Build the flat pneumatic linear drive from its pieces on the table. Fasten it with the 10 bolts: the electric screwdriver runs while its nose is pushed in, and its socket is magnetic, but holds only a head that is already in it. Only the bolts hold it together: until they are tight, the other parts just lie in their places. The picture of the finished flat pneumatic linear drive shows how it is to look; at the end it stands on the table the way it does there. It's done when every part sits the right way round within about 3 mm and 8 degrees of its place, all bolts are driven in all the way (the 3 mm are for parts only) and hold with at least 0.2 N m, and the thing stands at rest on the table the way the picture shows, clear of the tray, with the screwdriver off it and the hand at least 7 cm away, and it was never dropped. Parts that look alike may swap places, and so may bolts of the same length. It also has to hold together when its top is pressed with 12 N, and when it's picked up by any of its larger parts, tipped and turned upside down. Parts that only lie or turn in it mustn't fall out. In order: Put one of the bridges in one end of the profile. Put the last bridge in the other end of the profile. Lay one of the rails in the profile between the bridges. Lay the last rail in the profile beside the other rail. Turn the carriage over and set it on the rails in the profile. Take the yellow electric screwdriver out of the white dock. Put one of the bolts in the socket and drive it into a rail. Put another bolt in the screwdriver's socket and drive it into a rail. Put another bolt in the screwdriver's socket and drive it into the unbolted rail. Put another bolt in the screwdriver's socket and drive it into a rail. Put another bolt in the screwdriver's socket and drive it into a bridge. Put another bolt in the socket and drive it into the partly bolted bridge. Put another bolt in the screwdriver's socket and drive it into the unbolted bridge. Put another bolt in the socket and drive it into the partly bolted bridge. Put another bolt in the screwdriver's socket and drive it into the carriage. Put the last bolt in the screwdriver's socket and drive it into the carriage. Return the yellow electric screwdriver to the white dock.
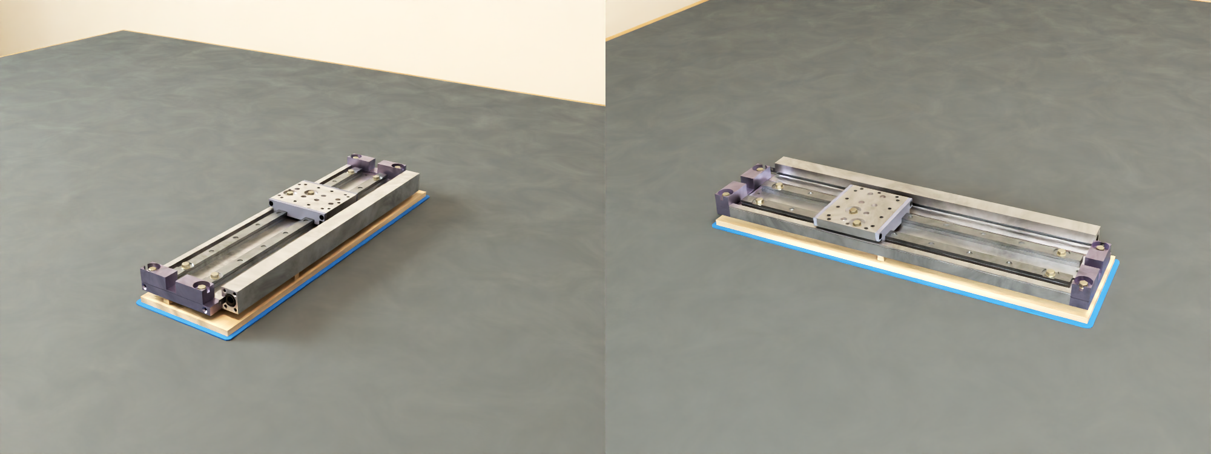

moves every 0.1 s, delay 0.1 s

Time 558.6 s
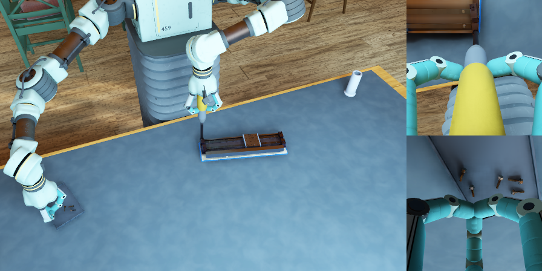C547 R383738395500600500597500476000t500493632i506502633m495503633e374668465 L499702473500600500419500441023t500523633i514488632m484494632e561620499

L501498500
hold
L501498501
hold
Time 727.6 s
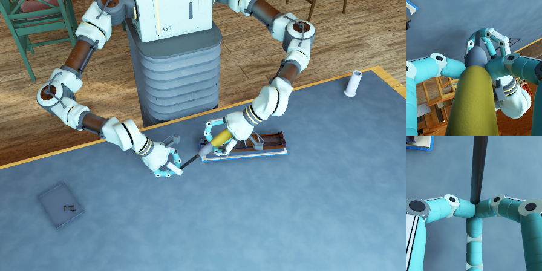C547 R479732431559581506478523405000t500493633i506504633m492505631e384681465 L507706436429569491515503401025t500521632i517490632m483490632e577653506

L500499502518483502500t501485489
R502496502 L500499502514487502500t501485489
L499499502509492501500t501485489
hold
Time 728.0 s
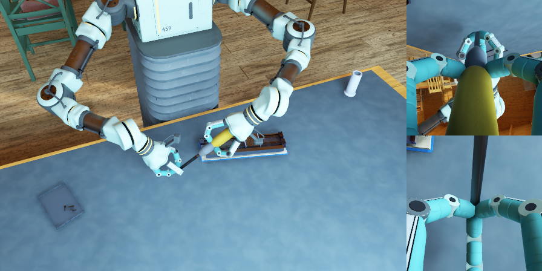C547 R480732431559581506478523405000t500493633i506505633m492505631e385681464 L507706436428569491534525409025t500521632i517490632m483490631e577652506

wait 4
Rt500504497
hold
Lt501485489
R500498501 Lt501485489
Lt501485489
R499499501499500500500t500503497i499496497 Lt501485489
R498499501t500503498i499496498m500500501 Lt501485489
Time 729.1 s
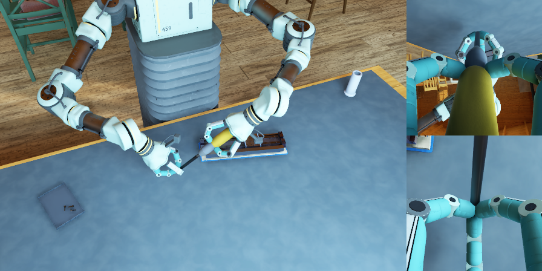C547 R480732431559581506478523405000t500493633i506505633m492505631e385681464 L507706436428569492536527411025t500521632i517490632m483490632e577652506

R496501500t500502498i500497498m499500501 Lt501485489
R494503500m499501501 Lt501485489
R491507499 L501498502t501485489
R489509499i499499499 Lt501485489
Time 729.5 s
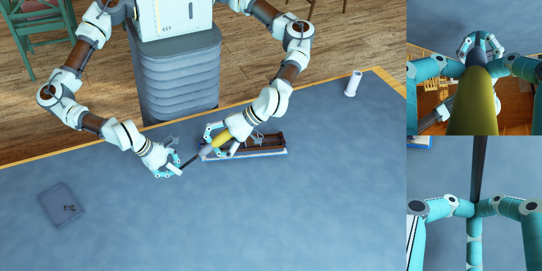C547 R478733431559581505478522405001t500492633i508504633m491505631e384681465 L507706436428569492536527411025t500521632i517490632m483490632e577652506

R489509500t500502499 Lt501485489
R491508500i498500499m499500500 Lt501485489i482515483
R494505501 Lt501485489
R501497502 Lt501485489
